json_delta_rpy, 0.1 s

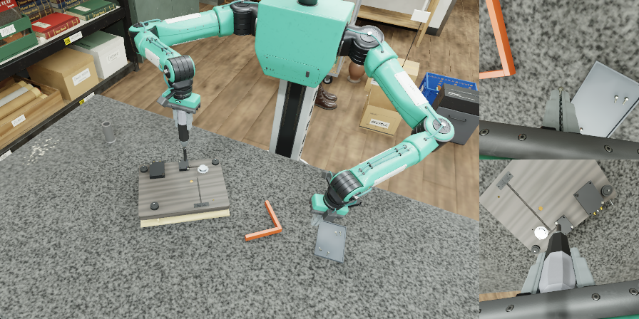R 591 -230 1034, 1 0 -100, 9 -100 0, 32. L 622 284 830, 2 -23 -97, -39 90 -22, 2. Base. Camera 1359 272 1751, -67 -25 -69, -40 91 6

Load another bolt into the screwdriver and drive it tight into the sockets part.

{"right": {"position": {"x": -8.0, "y": 22.0, "z": 2.3}, "grip": 0.20}, "left": {"position": {"x": -9.7, "y": -13.0, "z": 2.1}, "rotation": {"roll": -4.3, "pitch": 1.9, "yaw": 4.1}, "grip": 0.00}}
